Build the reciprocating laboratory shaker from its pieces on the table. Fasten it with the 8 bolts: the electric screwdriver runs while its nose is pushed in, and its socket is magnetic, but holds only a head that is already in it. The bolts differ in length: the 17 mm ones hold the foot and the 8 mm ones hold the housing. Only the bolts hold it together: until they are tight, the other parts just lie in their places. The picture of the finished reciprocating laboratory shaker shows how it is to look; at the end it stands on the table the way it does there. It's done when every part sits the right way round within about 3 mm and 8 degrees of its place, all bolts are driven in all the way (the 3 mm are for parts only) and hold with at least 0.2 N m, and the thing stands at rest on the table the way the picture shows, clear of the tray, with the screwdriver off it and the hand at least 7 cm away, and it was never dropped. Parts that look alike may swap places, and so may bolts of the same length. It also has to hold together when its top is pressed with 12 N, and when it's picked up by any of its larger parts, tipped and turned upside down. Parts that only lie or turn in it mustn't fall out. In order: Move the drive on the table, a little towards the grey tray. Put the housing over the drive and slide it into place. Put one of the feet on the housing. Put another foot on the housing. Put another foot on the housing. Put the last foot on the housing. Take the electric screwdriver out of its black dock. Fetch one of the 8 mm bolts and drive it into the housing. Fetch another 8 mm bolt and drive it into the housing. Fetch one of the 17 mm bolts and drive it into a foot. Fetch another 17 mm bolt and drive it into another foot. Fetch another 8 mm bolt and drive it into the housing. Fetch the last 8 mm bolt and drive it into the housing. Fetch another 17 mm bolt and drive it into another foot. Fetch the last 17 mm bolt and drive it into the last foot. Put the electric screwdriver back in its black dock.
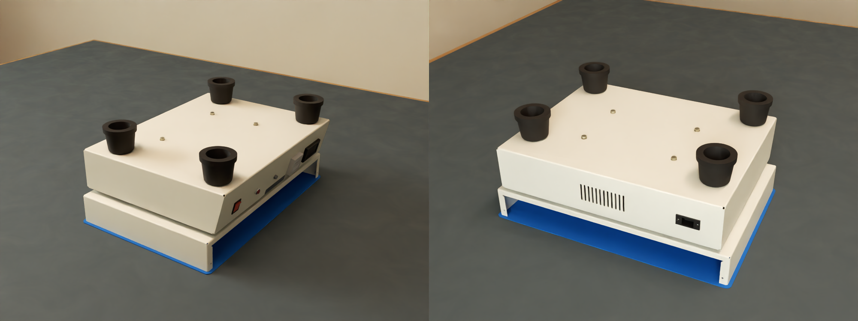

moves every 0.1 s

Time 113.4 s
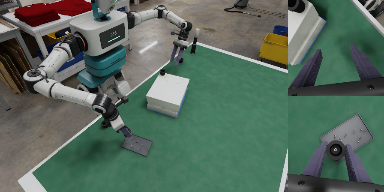C543 R484689384531594515545499411040e391616394 L559684534473591468465521591064e534618617

R535491533 L523512539503499500500
R535491533500501499500e527493499 L523512540503499500500
R535490533 L523511542504499500500e495505505
R534490534e532493502 L522511543505500500500
R534490534500499500500 L522510543506500501500
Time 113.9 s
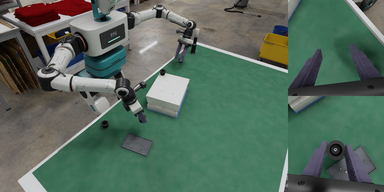C543 R503684403531594514543500410040e407612394 L571690558473593474464516592064e531619621

R535490534500498500500 L521510543507500502500
R535492533501496500500 L519511540507500502500
R536492532501495499500 L516509535507500502500
R536492530500493499500 L513507529507500502500
R538492528499491499500 L509504520505500501500
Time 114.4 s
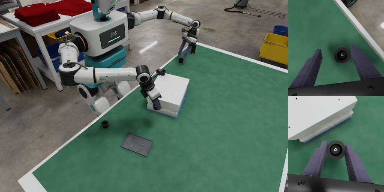C543 R523679421530594517550500414040e429610399 L581695578469594485463503593064e534620617

R538494525500490499500e541498520 L505502512503500500500
R535496520500490499500 L502501505e502498498
R528496514500491499500e531502519
R520498508500493499500 L500500499500500500500e501496499
R512501504500495500500e513506509
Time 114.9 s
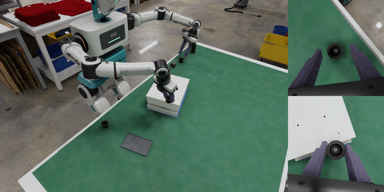C543 R539677431526594522564500423040e447610410 L582696582468594487463500593064e534621616

hold
hold
hold
hold
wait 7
R501500500
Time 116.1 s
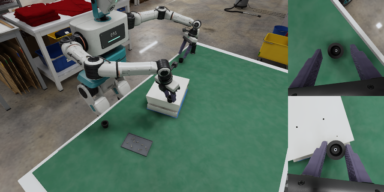C543 R541677431526594523566500425040e449611411 L582696582468594487463500593064e535620616

R502501501
R503502503
R506503506
R510504508
R511505510
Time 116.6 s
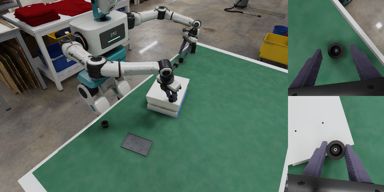C543 R544678434526594523566500425040e452612413 L582696582468594487463500593064e535620616

R511506509
R508506507
R505505505
R502503501
R501502500
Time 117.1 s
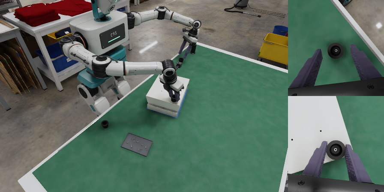C543 R548681437526594523566500425040e455613416 L582696582468594487463500593064e535620616

R500501500
hold
hold
R500500500
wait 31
R500500500500500500524
L500502500
L499505500
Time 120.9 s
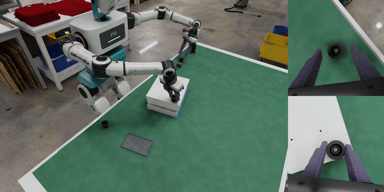C543 R548681437526594523566500425040e455614417 L582696582468594487463500593064e535620616

L499510499
L498515498
L498517498
L498517498
L498513499
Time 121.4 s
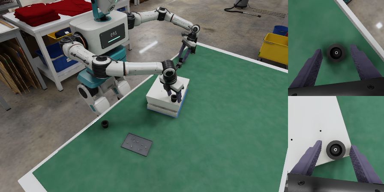C543 R548681437526594523566500425064e455614416 L581705581468594487463500593064e535622615

L498509499
hold
L500501500
L500500500500500500460
L500500500500500500460
L500500500500500500460
